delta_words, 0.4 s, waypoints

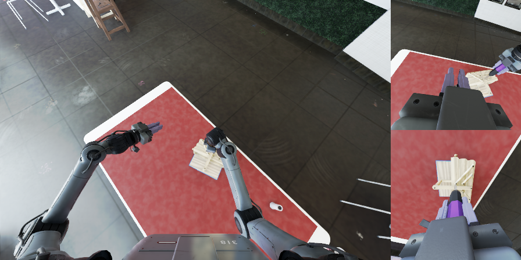R 92 776 187, 0 100 0, 26 0 97, 31. L -190 621 264, 60 53 60, 71 0 -71, 13. Base. Head 0 69. Camera 1125, 0 93 36, 100 0 0

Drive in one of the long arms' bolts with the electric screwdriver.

R down 10 away 1 tipaway 0 close 10 L down 1 B500500500 E501500
